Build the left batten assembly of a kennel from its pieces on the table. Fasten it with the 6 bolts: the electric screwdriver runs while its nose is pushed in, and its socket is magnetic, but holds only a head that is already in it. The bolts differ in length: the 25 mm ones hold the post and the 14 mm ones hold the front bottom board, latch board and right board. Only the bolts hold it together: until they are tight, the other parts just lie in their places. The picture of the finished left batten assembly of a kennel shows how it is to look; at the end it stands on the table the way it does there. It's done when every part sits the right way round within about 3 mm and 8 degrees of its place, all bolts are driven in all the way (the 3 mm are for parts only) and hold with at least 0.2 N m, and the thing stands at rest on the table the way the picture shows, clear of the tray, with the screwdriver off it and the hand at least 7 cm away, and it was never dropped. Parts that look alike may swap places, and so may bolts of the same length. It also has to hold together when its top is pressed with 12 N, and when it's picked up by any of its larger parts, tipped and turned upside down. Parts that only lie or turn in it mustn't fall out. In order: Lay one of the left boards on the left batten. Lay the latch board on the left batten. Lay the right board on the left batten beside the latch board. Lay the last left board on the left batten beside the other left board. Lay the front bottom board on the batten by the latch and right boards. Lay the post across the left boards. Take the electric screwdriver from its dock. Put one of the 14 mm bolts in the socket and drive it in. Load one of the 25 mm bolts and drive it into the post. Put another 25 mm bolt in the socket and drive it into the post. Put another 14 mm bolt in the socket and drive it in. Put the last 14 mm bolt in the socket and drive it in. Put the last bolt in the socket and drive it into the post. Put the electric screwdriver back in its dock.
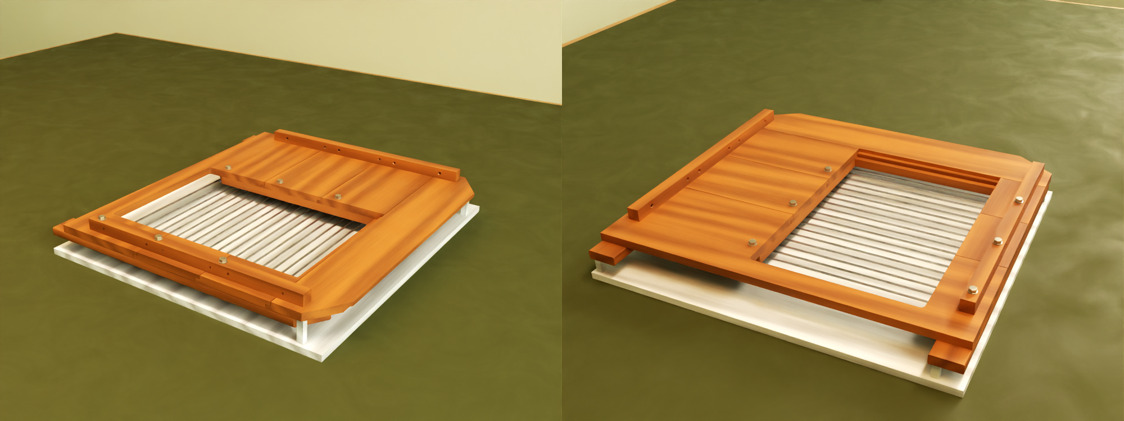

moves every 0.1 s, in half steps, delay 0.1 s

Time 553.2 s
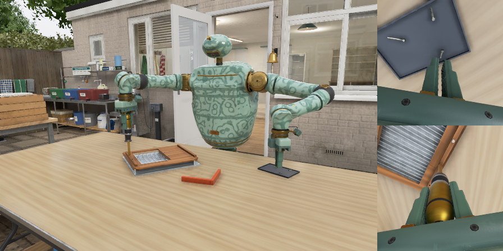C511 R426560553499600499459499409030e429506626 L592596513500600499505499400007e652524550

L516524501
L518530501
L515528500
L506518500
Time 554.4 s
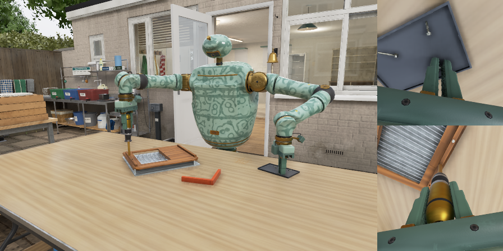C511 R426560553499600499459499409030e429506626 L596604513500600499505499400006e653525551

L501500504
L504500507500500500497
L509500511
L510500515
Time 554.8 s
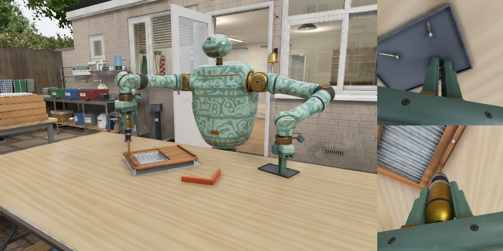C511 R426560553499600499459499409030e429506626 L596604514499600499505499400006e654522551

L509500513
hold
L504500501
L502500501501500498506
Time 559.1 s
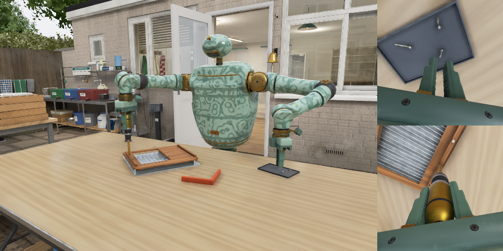C511 R426560553499600499459499409030e429506626 L594597516500600499505499400012e654520550

L502532501
L502532501
L499522502
L498512499
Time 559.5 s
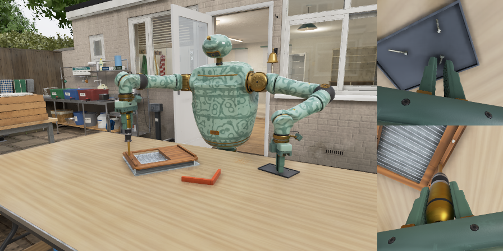C511 R426560553499600499459499409030e429506626 L594603516500600500505500400012e653524551

hold
L500502500
L500502500500500500488
hold
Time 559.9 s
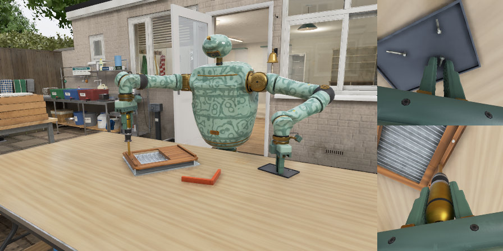C511 R426560553499600499459499409030e429506626 L594604516500600499505499400002e653525551

hold
hold
hold
hold
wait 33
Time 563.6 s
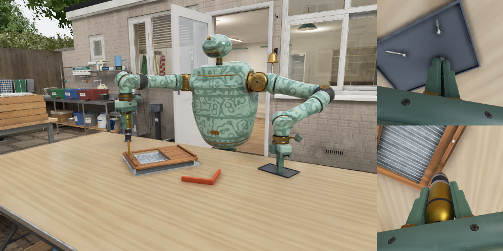C511 R426560553499600499459499409030e429506626 L594604516500600499505499400001e653525551

hold
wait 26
L498498499
R499506502 L498490499
R501496502 L498476499
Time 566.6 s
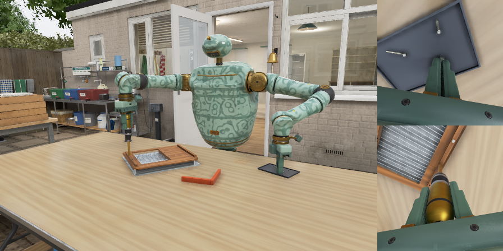C511 R426560553499600499459499409030e429506626 L594604516500600500505500400001e653525551

R502484501 L498458499500498500500
R510474503 L495450503501494502500
R522458504 L487450511507486506500
R538456505 L476456520511476512500
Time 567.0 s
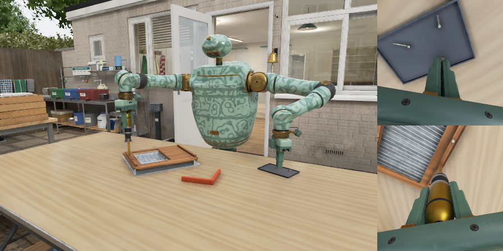C511 R427556554500600499459499409030e429503627 L593595516499600500509500400001e654518550

R555464505 L463466527515464515500
R567470507 L453480534520456518500
R574476509 L445490540524450519500
R579478508 L440492543527448520500
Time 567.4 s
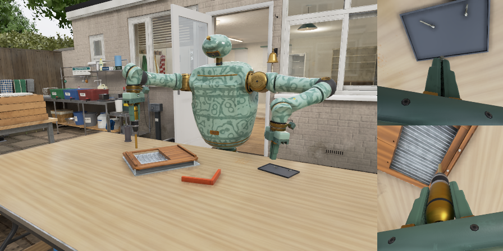C511 R439549555499600499459499409030e429500627 L584589522487599510534514407001e654517550

R579480508 L438492541530446517500
R579480508 L439492539533448516500
R579482508 L440492541535450514500e493536502
R579482508 L442492542538452513500
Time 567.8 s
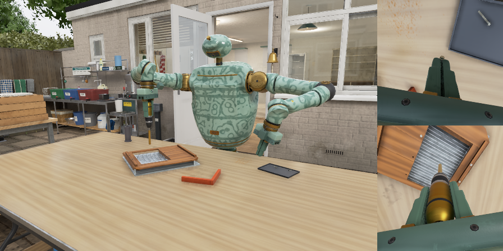C511 R456545557499600499459499409030e431499624 L571587530469592522563538432001e653523550

R579480506 L441490539540452512500
R579480506 L441490539541454510500
R577480505 L441488537543456508500
R578480510 L441486539546456507500
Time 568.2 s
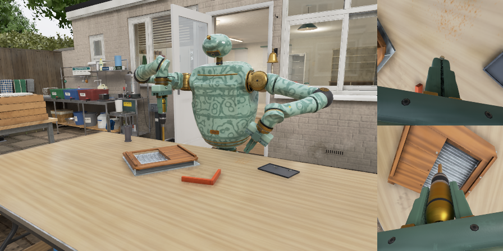C511 R472541558499600499459499409030e436497619 L559585538452581535577558471001e650531550

R580480510 L440486541548460505500
R583480509 L440488543549462504500
R583480509 L440490541551464502500
R581478509 L441488539554466501500
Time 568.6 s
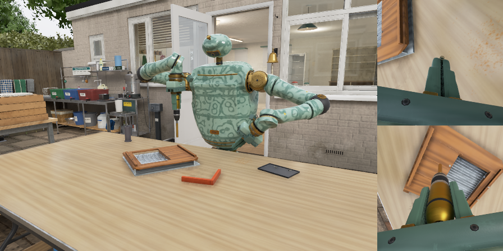C511 R489538560499600499459499409030e442495613 L546583546438565544577562516001e647539550

R577478507 L443486540554468501500
R574478509 L443486540554472499500
R574478509 L443488540557474498500
R573482506 L445488538559478498500
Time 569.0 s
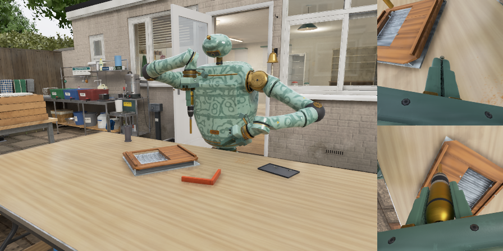C511 R505533562499600499459499409030e451492606 L534580554428545552569547555001e641548551

R569492505 L448486537559480498500
R559500506 L450484536557482498500e471548513
R542508506 L454486530551486496500
R527512506 L461490526543490496500
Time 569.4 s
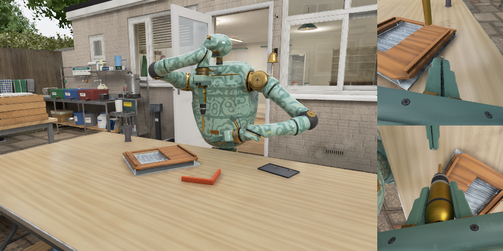C511 R519533563499600499459499409030e459493601 L523578561421524556560517578001e635557553

R513512504 L474490518530494498500
R505510504 L487494511517498499500
R501504502502498501500 L495498505508498500500
hold
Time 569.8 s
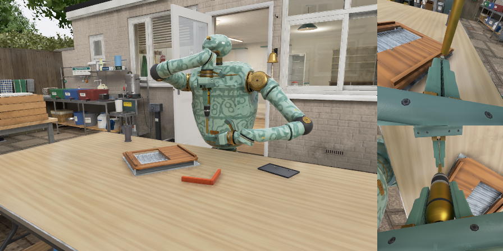C511 R521535564500600499460499409030e460494600 L518577564419514557558500582001e632561554

R502498501500500500500 L501500502500500500500
hold
hold
hold
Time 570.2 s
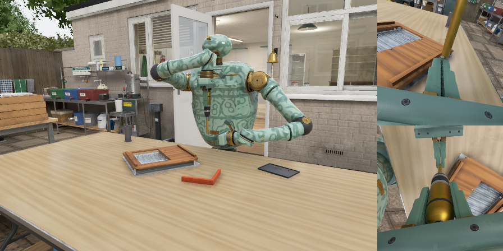C511 R521536563500600500460500408030e460495600 L518577564419513557558500582001e632561554

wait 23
R495500505
R485504508
R485506508
R494508507
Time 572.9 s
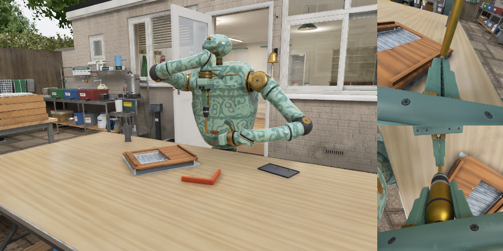C511 R519537564500600500460500408030e458495601 L518577564419514557558500582001e632561554

R499508502
R501508502
R499508502 L500498500
R499510502
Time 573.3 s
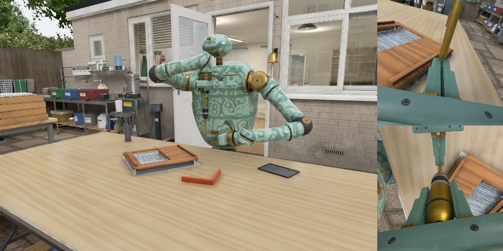C511 R519539565500600500460500408030e458497601 L518577564419514557558500582001e632561554

R502514501
R502514501
hold
R499504502
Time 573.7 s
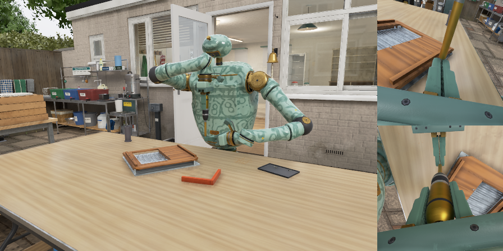C511 R519540565499600500460500408029e458498601 L518577564419515557558500582002e632560554

R499500502
R499496502
R501496502
hold
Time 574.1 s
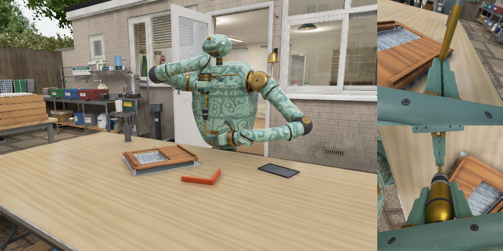C511 R519539565499600500460500408030e458497601 L518577564419514557558500582001e632560554

hold
hold
hold
hold
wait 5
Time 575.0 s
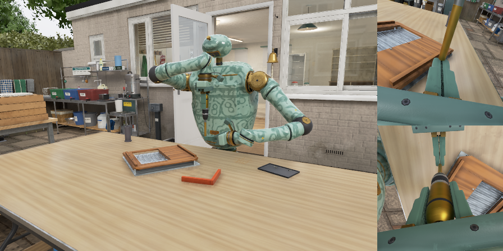C511 R519539565499600500460499408030e458497601 L518577564419514557558500582001e632560554

hold
L499498502500500500517
hold
R500500500
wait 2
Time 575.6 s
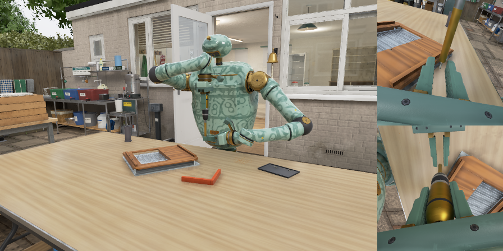C511 R519540565500600500460500408030e458497601 L518577564419514557558500582018e632560554

R501490502
R499480502
R491476504
R479476507
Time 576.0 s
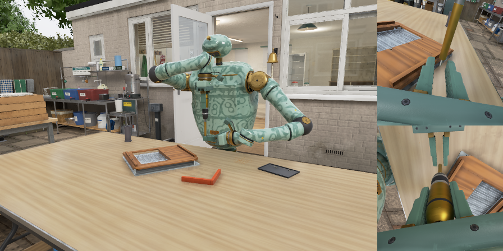C511 R519537565499600500460500408030e457495602 L518577564419514557558500582018e632560554

R462482508
R445490509
R428506513
R417516514
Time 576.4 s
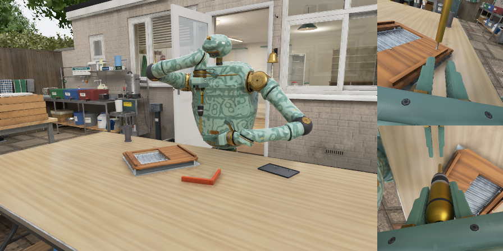C511 R510535566500600500460499408030e449495607 L518577564419514557558500582018e632560554

R411522512
R411522512
R413522513
R413524513
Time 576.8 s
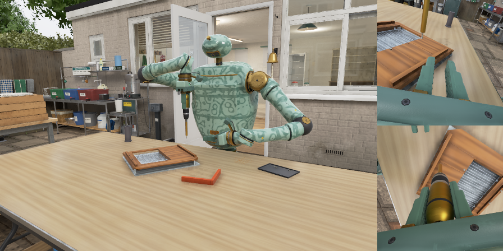C511 R491540568500600500460500408030e437498618 L518577564419514557558500582018e632560554

R413526513
R415526513
R428528513
R445534509
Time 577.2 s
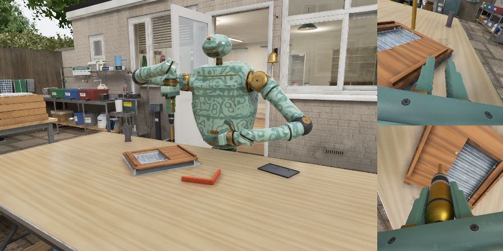C511 R473546571500600500460500408030e428501628 L518577564419514557558500582018e632560554

R467538505
R482538503
R493528502
R499518502
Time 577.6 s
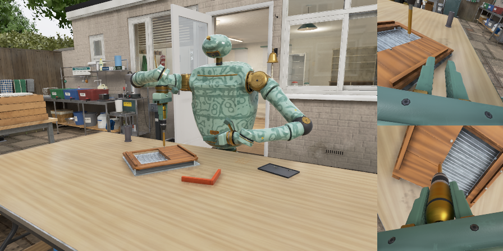C511 R466554571499600500460500408030e426506631 L518577564419514557558500582018e632561554

R503510503
hold
hold
R500496500
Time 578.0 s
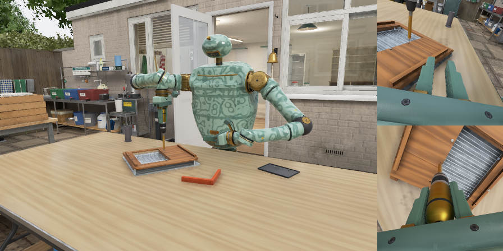C511 R467557572499600500460500408030e426507632 L518577564419514557558500582018e632560554

hold
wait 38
R502500501
R504502501
R504502501
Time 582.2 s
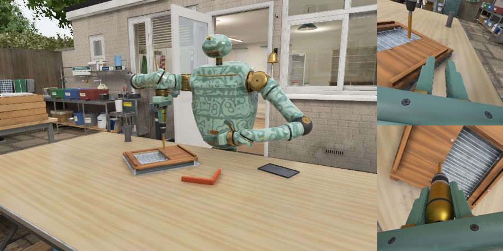C511 R467557572499600500460500408030e426507631 L518577564419514557558500582018e632560554

R501502502
R499504502
R499504502
R500502500
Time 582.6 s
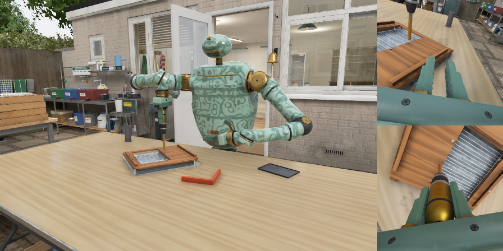C511 R467558572499600500460500408030e426508631 L518577564419514557558500582018e632560554

R500502500
R499504502
R501504502
R501504502
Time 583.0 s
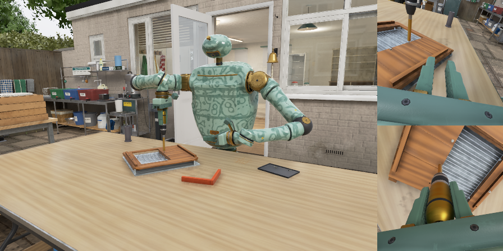C511 R467559572499600500460500408030e426508632 L518577564419514557558500582018e632560554

hold
R500502500
R500498500
hold
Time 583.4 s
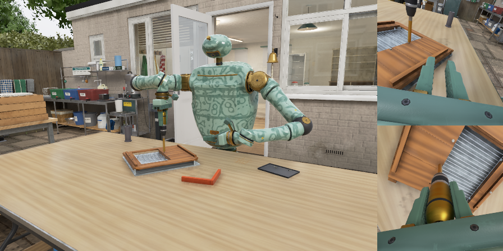C511 R467560572500600500460500408030e426509631 L518577564419514557558500582018e632560554

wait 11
R502498501
R502500499
R504500499
hold
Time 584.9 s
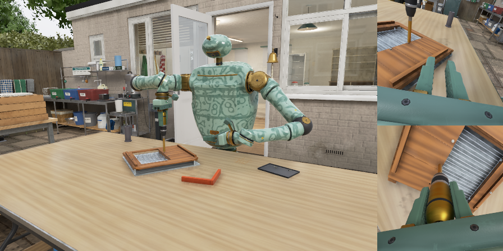C511 R467560571499600500460500408030e426509631 L518577564419514557558500582018e632560554

hold
hold
R499498502
hold
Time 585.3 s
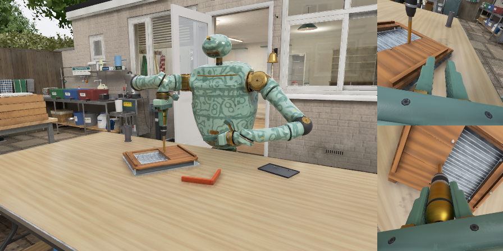C511 R467560572499600500460500408030e426509631 L518577564419514557558500582018e632561554

hold
hold
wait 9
R499502502
R499508502
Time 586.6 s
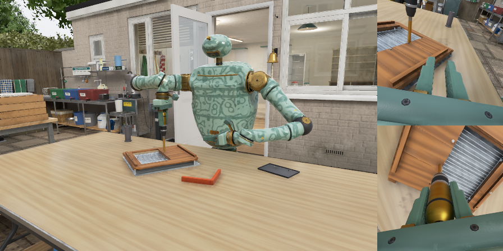C511 R467560572499600500460499408030e426509631 L518577564419514557558500582018e632560554

R499512502
R500512500
hold
hold
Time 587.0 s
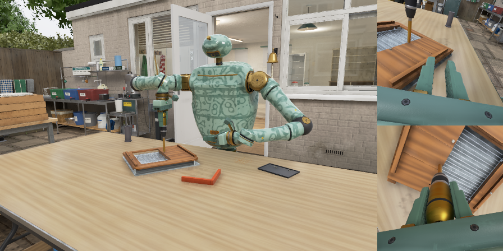C511 R467561572499600500460500408030e426509631 L518577564419514557558500582018e632560554

hold
hold
hold
hold
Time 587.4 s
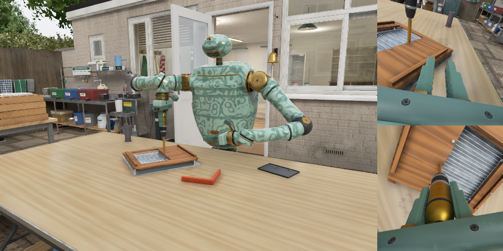C511 R467561572499600500460500408030e426509631 L518577564419514557558500582018e632561554

R499508502
hold
hold
hold
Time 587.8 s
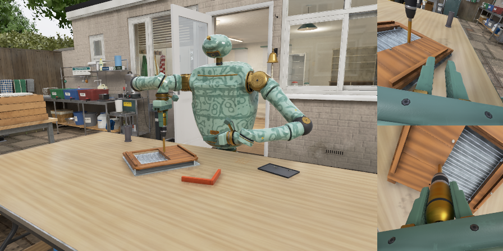C511 R467561572499600500460499408030e426509631 L518577564419514557558500582018e632561554

hold
R500508500
hold
hold
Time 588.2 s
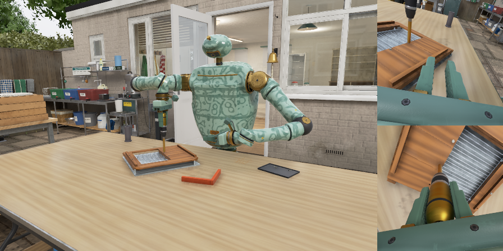C511 R467561572499600500460500408030e426509631 L518577564419514557558500582018e632561554

hold
hold
R499508502
hold
